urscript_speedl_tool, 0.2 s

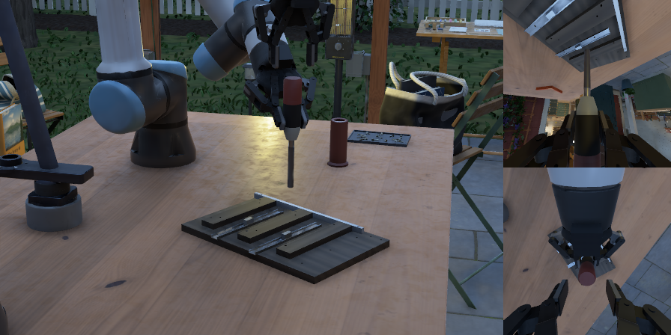R 71 240 1345, 0 100 0, 96 0 27, 55. L 68 348 1353, 23 58 -78, 96 0 28, 31. Camera 1324, 0 31 95, 100 0 0

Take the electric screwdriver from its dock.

speedl(in_tool([-0.005, 0.001, 0.086, 0.00, 0.00, 0.00]), a=5) # right
rq_move(91) # right
speedl(in_tool([0.000, 0.000, 0.000, 0.00, 0.00, 0.00]), a=5) # left
rq_move(225) # left
